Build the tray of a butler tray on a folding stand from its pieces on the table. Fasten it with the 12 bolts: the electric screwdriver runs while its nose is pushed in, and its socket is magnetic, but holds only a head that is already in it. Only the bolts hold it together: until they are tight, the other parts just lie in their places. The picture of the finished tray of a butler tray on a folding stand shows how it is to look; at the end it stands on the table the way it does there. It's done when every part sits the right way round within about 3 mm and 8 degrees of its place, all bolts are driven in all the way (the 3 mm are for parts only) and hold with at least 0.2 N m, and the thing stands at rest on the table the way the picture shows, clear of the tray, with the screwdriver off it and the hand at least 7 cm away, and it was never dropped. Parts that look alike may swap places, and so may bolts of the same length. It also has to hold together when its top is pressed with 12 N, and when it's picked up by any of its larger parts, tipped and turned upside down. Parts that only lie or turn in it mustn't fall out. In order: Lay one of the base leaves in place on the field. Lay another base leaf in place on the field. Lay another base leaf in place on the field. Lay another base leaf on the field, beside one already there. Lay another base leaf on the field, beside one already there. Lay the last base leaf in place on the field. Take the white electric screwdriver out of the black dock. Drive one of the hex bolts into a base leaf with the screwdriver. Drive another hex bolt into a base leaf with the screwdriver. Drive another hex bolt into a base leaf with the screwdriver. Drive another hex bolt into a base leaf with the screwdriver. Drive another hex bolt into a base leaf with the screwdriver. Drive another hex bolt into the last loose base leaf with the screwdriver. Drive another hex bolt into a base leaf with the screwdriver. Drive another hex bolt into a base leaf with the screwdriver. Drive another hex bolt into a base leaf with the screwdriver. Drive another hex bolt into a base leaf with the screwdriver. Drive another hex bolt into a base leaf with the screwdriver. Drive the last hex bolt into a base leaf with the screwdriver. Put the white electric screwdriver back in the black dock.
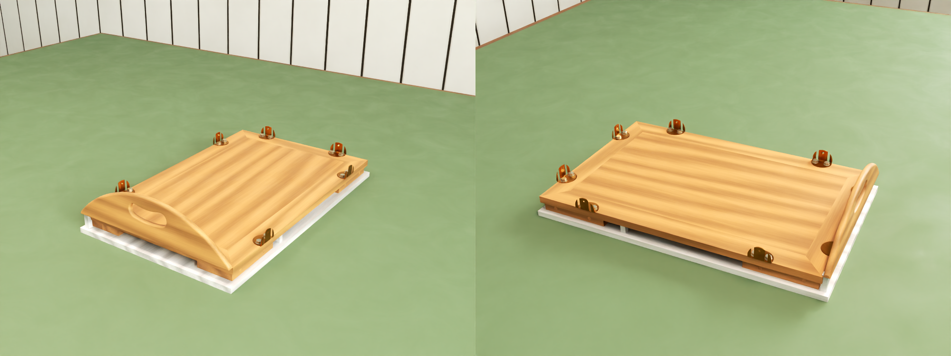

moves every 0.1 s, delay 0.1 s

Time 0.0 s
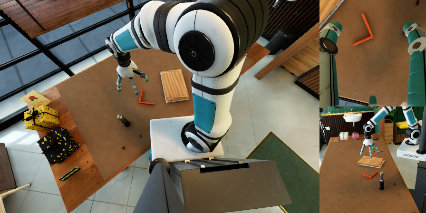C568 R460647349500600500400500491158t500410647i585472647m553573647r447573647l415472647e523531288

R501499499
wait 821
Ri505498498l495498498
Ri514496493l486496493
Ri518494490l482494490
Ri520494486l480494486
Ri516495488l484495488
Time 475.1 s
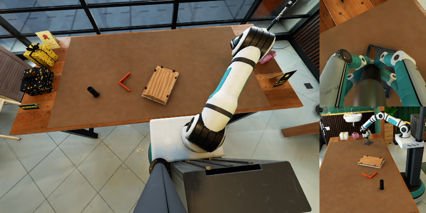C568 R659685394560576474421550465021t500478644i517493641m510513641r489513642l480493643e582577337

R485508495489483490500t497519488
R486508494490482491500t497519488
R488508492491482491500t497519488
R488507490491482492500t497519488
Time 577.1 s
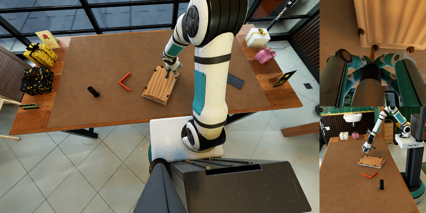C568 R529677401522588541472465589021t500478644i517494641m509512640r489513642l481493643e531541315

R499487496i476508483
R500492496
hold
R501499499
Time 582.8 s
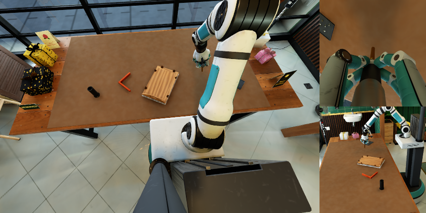C568 R586670403535593507443516580021t500478644i517493641m510512640r489513642l481493643e553545322

R556495500491493503500
R554494499492492505500
R553495498493492506500
R555496497494492506500
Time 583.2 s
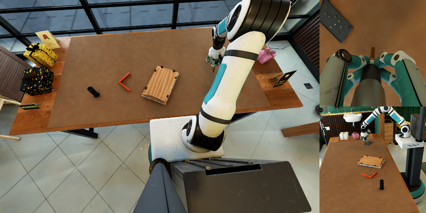C568 R610669403527596498433520571021t500478644i517493641m510512640r489513642l481493643e565550324

R556496497495491506500
R556496496497490507500
R555497495498490507500
R555500493500490507500
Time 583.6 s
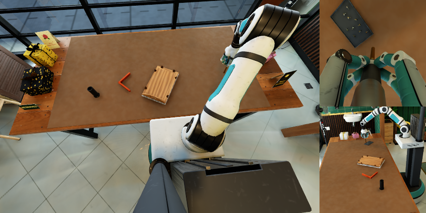C568 R634668401517598496421516559021t500478644i517493641m510512640r489513642l481493643e578558326

R554502493501489507500l525504483
R551504493502488507500
R544507493502489506500
R532511494502492504500
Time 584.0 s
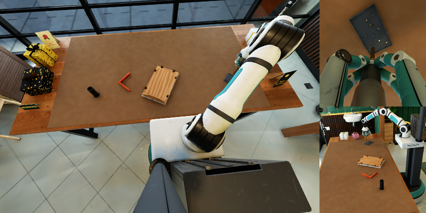C568 R655671398506600500411506545021t500478644i517493641m510512640r489513642l481493643e592569325

R519513496501496502500
R508511498
R502507499
hold
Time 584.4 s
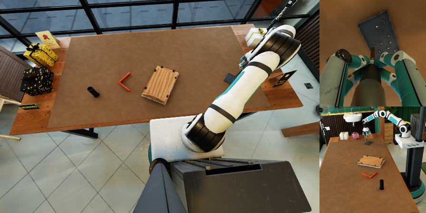C568 R661677398504600500409503542021t500478644i517493641m510512640r489513642l481493643e596575326

hold
hold
R499498499
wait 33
R499498499500501500500
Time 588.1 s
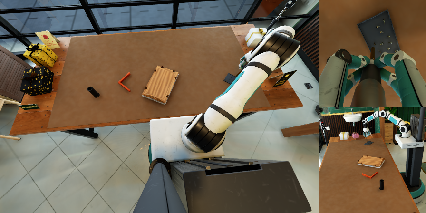C568 R661677398504600501410503543021t500478644i517493641m510512640r489513642l481493643e596575326

R499501497500506500500
R499503494501511500500
R500505493501511500500
R500504494501509500500
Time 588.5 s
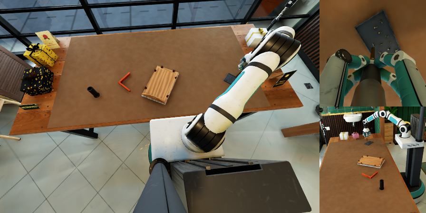C568 R661679396504600501416503553021t500478644i517493641m510512640r489513642l481493643e597574326

R499503496500505500500
R499501498
R499501499
hold
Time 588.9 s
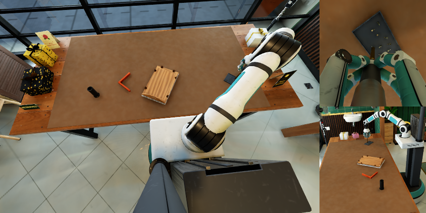C568 R661681395504600500418503557021t500478644i517493641m510512640r489513642l481493643e597575326

R499500499
R500500499500499500500
R503499497500492500500
R507499494500484500500
R510499493501481500500
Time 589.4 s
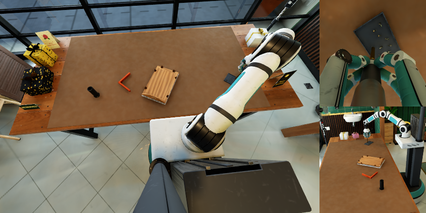C568 R663681394504600501412503547021t500478644i517493641m510512640r489513642l481493643e598575325

R511499492501480500500
R511499492500480500500
R510499493500480500500
R509499493500481499500
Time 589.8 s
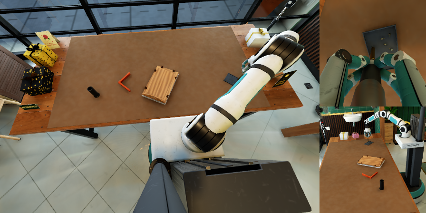C568 R668681392502600503402502518021t500478644i517493641m510512640r489513642l481493643e601577324

R510499493500481499500
R510498492500480500500
R511498492500480500500
R511498492500481499500
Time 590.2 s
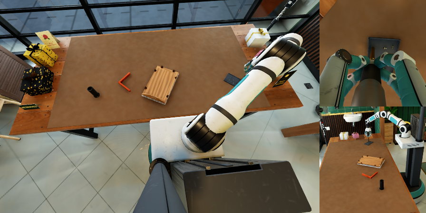C568 R672681389501600503401502488021t500478644i517493641m510512640r489513642l481493643e603578322

R510499493500482499500
R508499496500489500500
R506499498500496500500
R505499499
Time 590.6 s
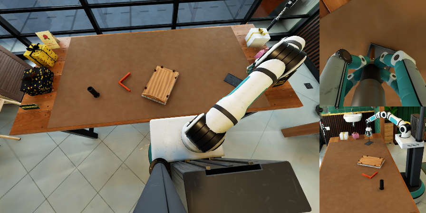C568 R677681387501600504404502471021t500478644i517493641m510512640r489513642l481493643e605581321

R504499500
hold
hold
R500497499
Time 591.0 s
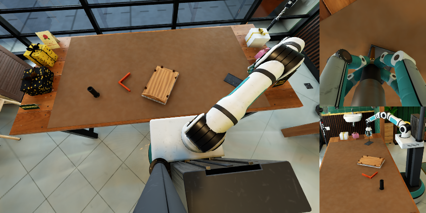C568 R677681387501600503404502471021t500478644i517494641m510512640r489513642l481493643e606582322

R499494499
R499491500
R497490501499500498500
R490494506494500493500
